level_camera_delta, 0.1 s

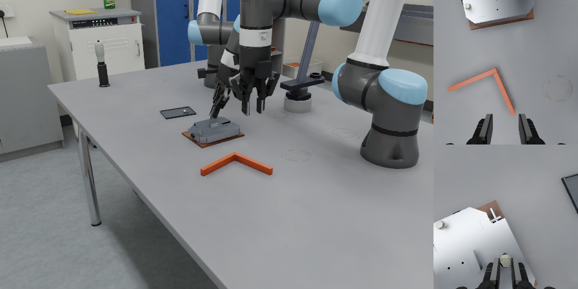R -7 427 1137, -35 94 -3, -13 -1 99, 13. L 90 326 903, 0 100 0, 92 0 40, 31. Camera 498, 0 44 90, 100 1 0

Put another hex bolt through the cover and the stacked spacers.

R500501500500500500487 L500500500500500500501
